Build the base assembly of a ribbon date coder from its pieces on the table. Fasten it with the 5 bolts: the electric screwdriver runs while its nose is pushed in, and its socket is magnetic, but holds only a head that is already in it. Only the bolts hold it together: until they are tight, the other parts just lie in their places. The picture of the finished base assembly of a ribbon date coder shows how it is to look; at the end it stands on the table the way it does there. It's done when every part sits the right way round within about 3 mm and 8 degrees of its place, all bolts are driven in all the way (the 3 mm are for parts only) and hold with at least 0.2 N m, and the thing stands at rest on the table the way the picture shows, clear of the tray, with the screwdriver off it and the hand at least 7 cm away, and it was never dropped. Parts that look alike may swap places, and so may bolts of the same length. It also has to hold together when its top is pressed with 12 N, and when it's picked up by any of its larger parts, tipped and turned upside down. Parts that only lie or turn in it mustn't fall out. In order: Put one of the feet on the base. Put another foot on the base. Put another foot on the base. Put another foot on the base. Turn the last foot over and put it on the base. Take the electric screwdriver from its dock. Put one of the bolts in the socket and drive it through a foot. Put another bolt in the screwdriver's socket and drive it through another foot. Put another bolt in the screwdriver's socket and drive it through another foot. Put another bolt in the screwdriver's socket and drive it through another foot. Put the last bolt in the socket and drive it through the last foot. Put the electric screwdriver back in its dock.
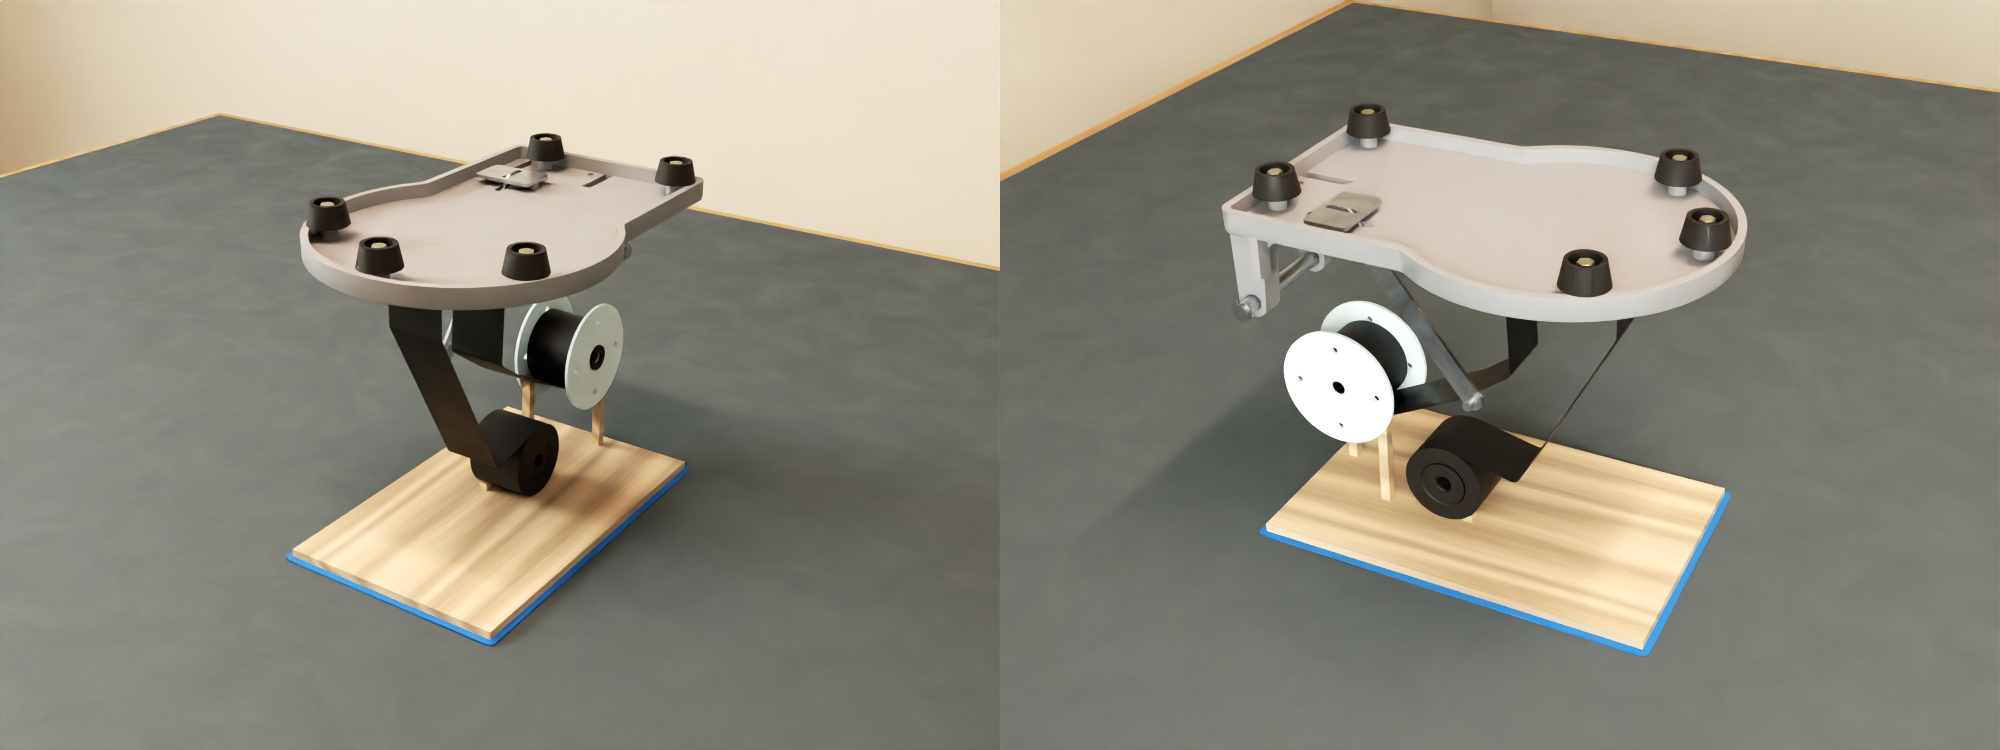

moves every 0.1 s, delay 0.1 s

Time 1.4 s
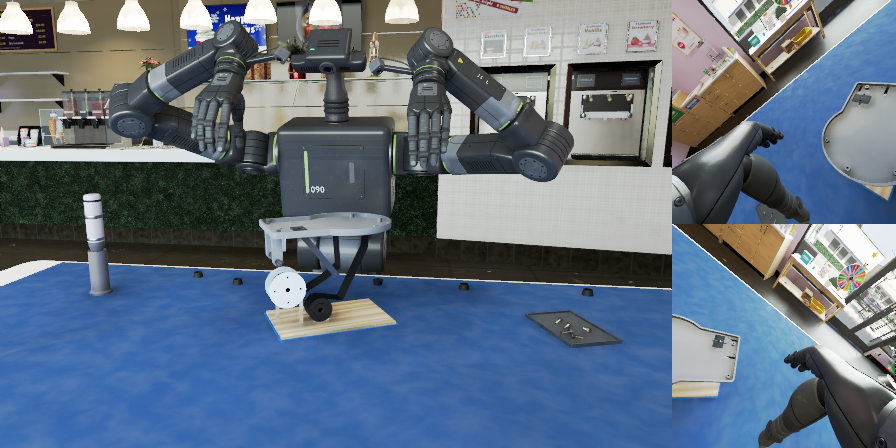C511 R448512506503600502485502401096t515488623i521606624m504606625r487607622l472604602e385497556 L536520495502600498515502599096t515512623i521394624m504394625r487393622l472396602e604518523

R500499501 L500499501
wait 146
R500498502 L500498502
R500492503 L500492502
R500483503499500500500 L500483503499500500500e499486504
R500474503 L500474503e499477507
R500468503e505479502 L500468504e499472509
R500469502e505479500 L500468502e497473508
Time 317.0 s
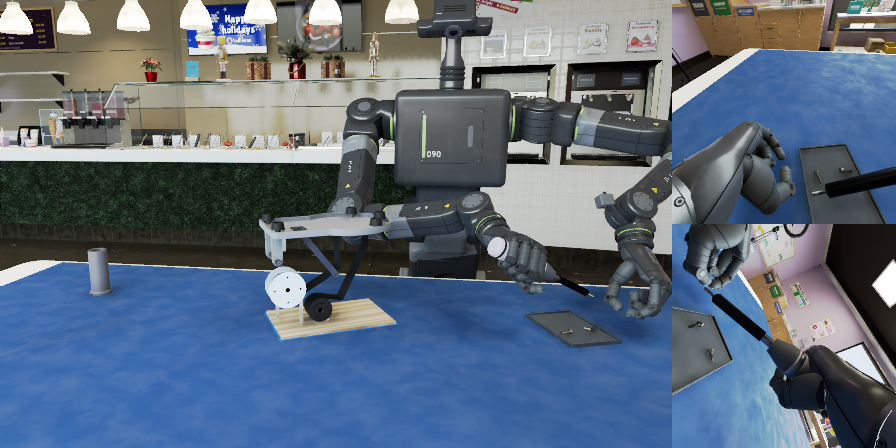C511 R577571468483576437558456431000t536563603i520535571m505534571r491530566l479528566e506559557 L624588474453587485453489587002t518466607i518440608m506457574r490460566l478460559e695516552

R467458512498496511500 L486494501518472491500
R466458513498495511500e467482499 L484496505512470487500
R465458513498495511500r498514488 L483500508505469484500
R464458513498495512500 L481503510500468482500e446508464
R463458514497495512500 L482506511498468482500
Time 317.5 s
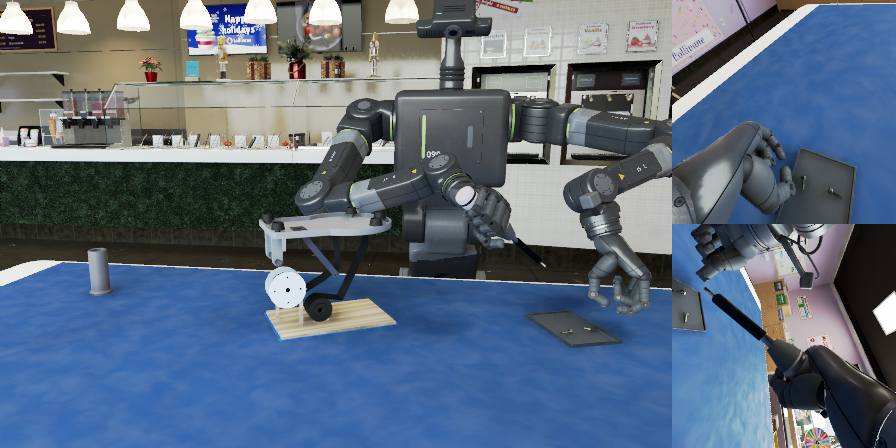C511 R561551473475568431571465439000t536563603i520535571m505534571r491530566l479528566e489549556 L619587474473596489415481549002t518466607i518440608m506457574r490460566l478460559e677516534

R463459515497494512500 L483508512498469485500
R463459515497494512500e461466509 L487509511499473490500
R463459515497494512500 L492508507500480495500
R464460515496493511500 L496505504501488498500
R464462516495492511500
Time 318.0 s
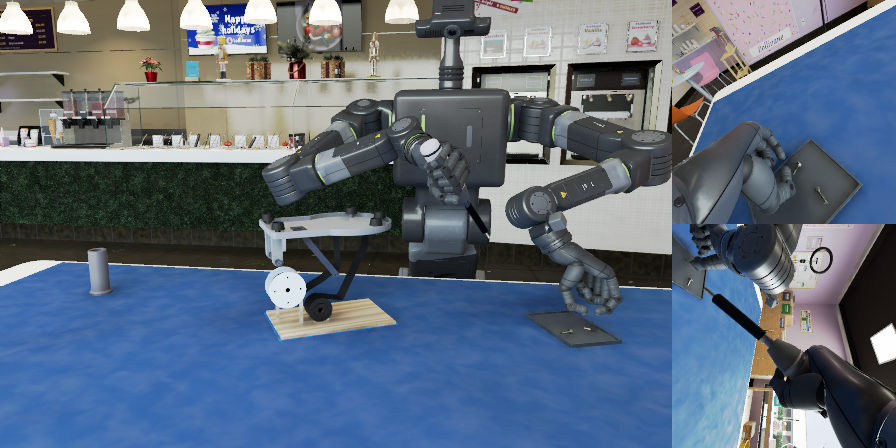C511 R543531479469557424583477449000t536563603i520535571m505534571r491530566l479528566e470534559 L614591477500598482400501504002t518466607i518440608m506457574r490460566l478460559e656522524

R464463517493492512500
R463463519492492512500 L500499500500500500500
R462464520492491512500l499512481
R461465520491490512500
R461469521490490513500
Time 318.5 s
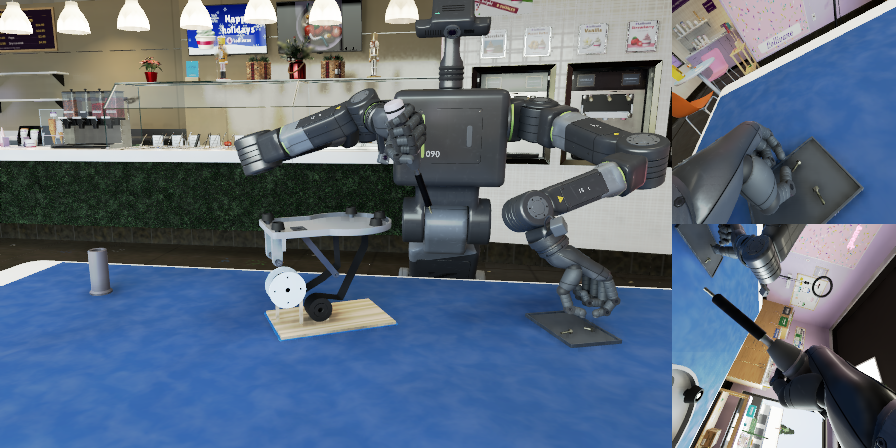C511 R527515486470542414592488462000t536563603i520535571m505534571r491530566l479528566e451520573 L613592478502598483400502499002t518466607i518440608m506457574r490460566l478460559e654523524

R461472523489490514500
R464479523490490514500i501510483
R469488521491491514500
R478497516493492511500
R489505510496495508500
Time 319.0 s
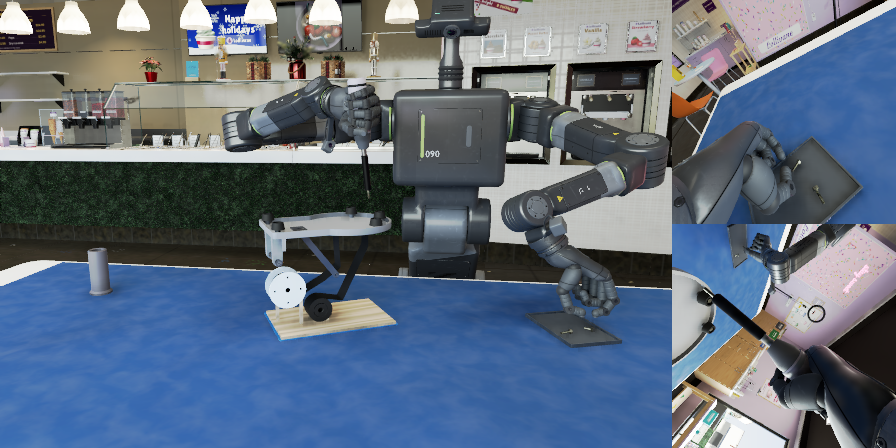C511 R507501498480517404598507481000t536563603i519535571m505534571r491530566l479528566e438509599 L613592478502598483400502499002t518466607i518440608m506457574r490460566l478460559e654523524

R497507505498497505500
R501505502
hold
hold
hold
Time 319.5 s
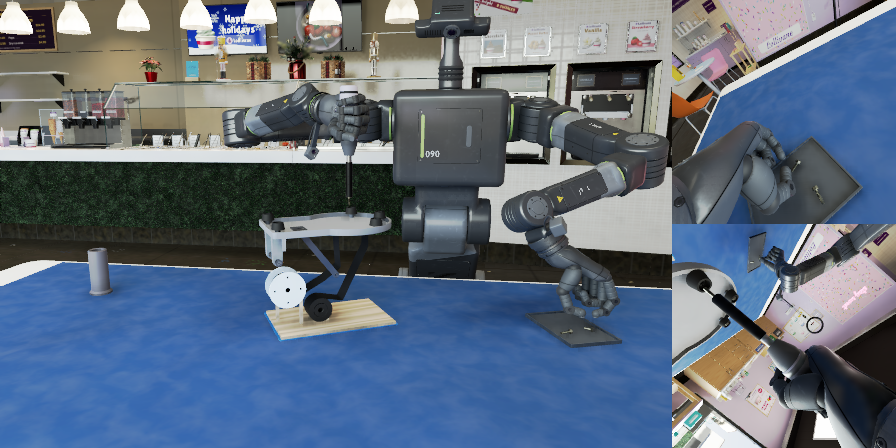C511 R504504500484510402598514485000t536563603i519535571m505534571r491530566l479528566e437508606 L613592478502598483400502499002t518466607i518440608m506457574r490460566l478460559e654523524

Rl498512481 L501498501
hold
hold
hold
Ri502510483
Rl499512481
hold
hold
hold
hold
hold
hold
Rl499513480
hold
hold
Rl499513480
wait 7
Rr498514488
hold
hold
hold
hold
hold
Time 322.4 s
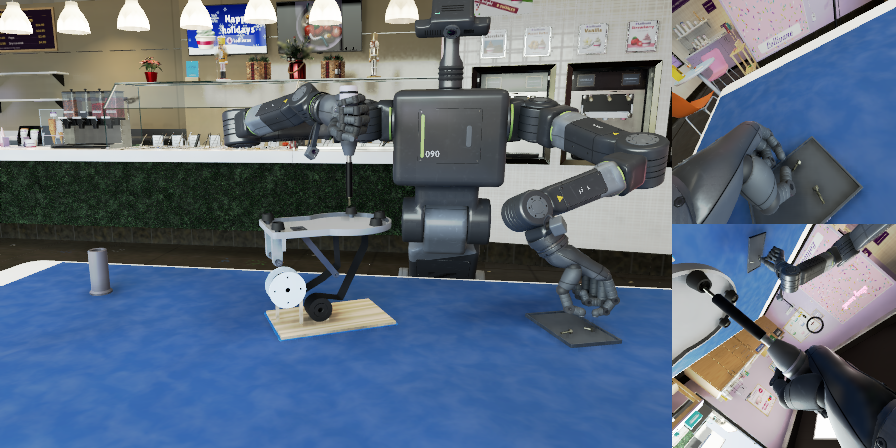C511 R504504500484511402598514485000t536563603i520535571m505534571r491530566l479528566e437508606 L613592478502598483400502499002t518466607i518440608m506457574r490460566l478460559e654523524

hold
R502499501
R504501500l499512481
R504502499
R503502500
R502501501
R502501502
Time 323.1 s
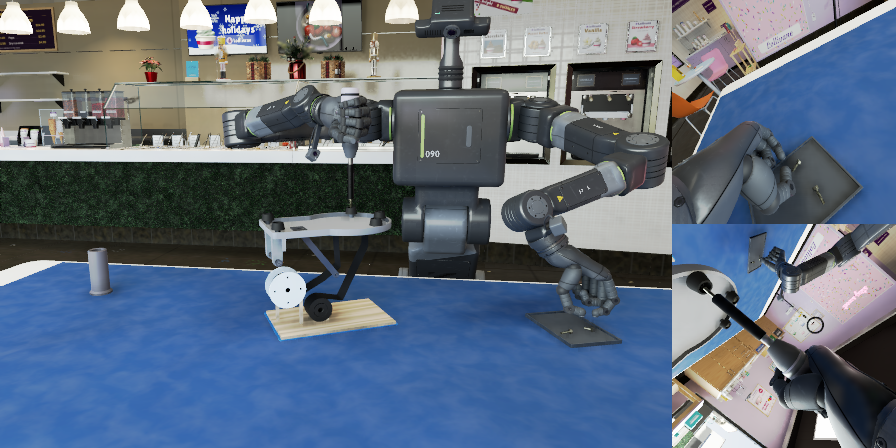C511 R504505499484511402598514485000t536563603i520535571m505534571r491530566l479528566e437508606 L613592478502598483400502499002t518466607i518440608m506457574r490460566l478460559e654523524

R501501501
R501501501
hold
R502500502
R502500502
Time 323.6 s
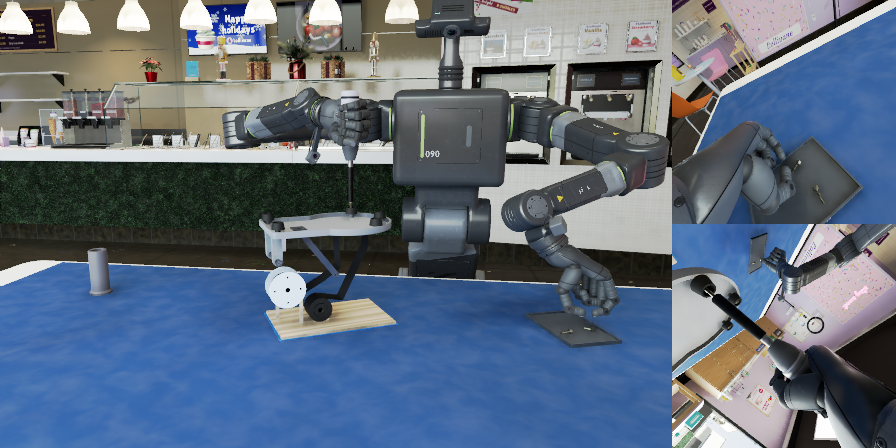C511 R504506500484511402598514485000t536563603i520535571m505534571r491530566l479528566e437509606 L613592478502598483400502499002t518466607i518440608m506457574r490460566l478460559e654523524

R502501501
R501498501
hold
hold
hold
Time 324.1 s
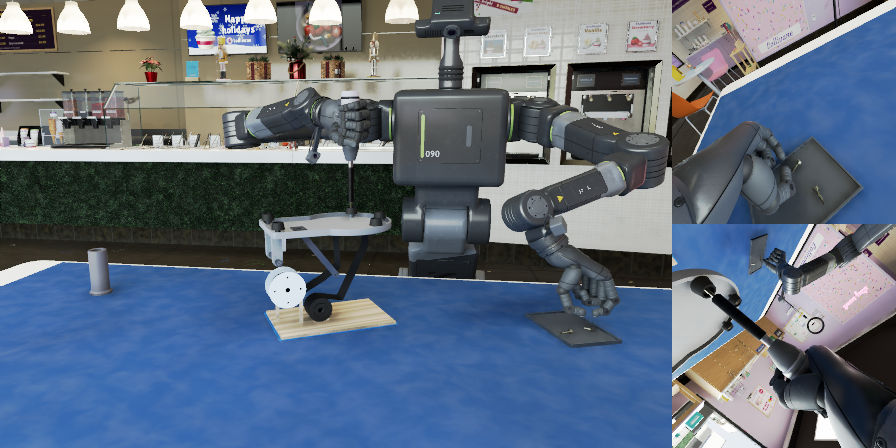C511 R504506500484511402598514485000t536563603i520535571m505534571r491530566l479528566e437509606 L613592478502598483400502499002t518466607i518440608m506457574r490460566l478460559e654523524

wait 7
Rl498512481
hold
hold
Rl499512481
hold
hold
hold
hold
hold
hold
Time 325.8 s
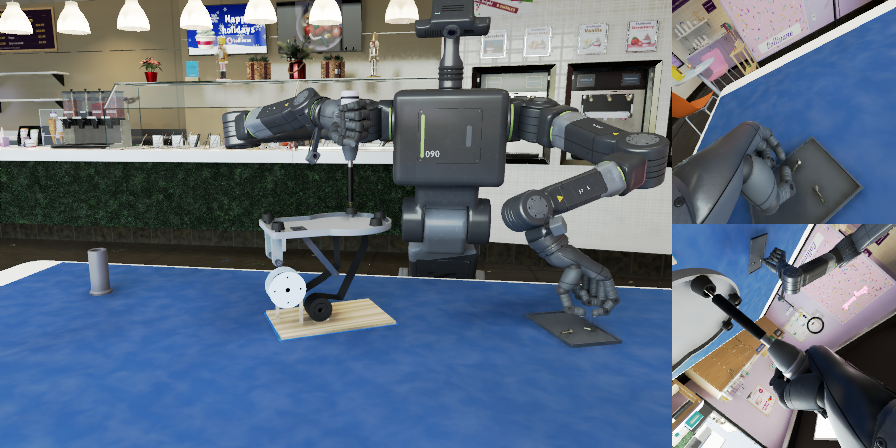C511 R504506500484511402598514485000t536563603i520535571m505534571r491530566l479528566e437509606 L613592478502598483400502499002t518466607i518440608m506457574r490460566l478460559e654523524

R501499502
R501498502
R501496501
hold
R502497501l500513480
hold
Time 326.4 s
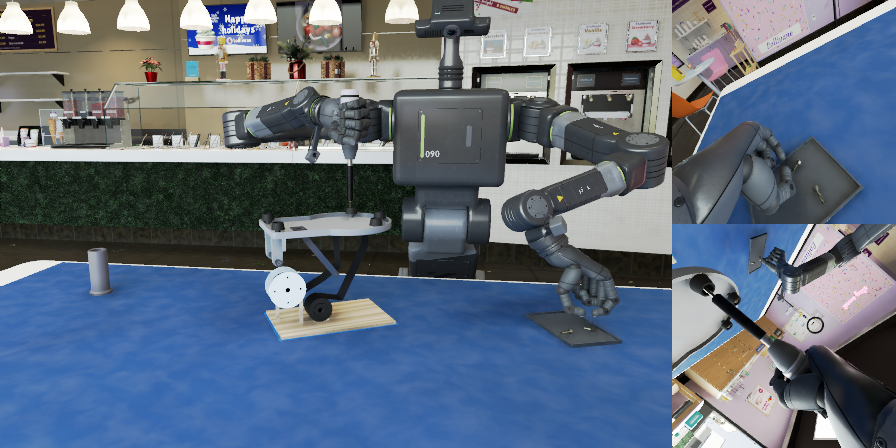C511 R504506500484510402598514485000t536563603i520535571m505534571r491530566l479528566e437509606 L613592478502598483400502499002t518466607i518440608m506457574r490460566l478460559e654523524

R502499501
R502500501
R502501501
Rl499512480
R501501501
hold
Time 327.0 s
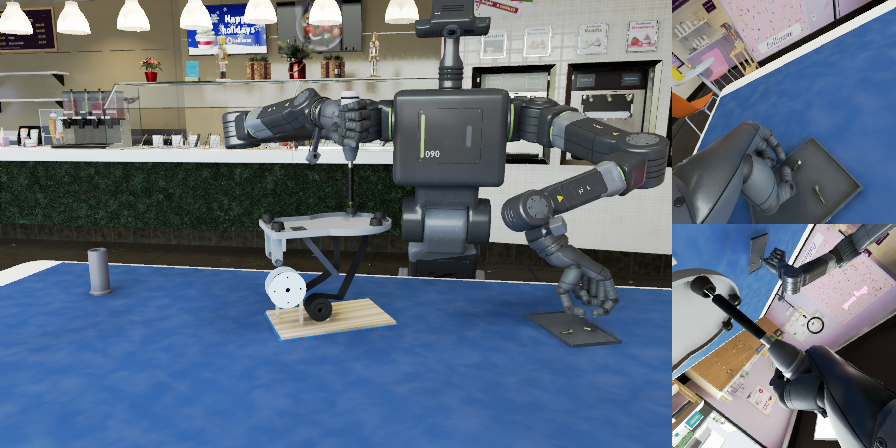C511 R505506500484511402598514485000t536563603i520535571m505534571r491530566l479528566e437509606 L613592478502598483400502499002t518466607i518440608m506457574r490460566l478460559e654523524

hold
Rl499512481
hold
Rr499514488
hold
hold
hold
hold
Rr498514488l498512481
hold
hold
Ri501510483
hold
hold
Rl499513481
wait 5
R501498502
R501496502
Ri502510483
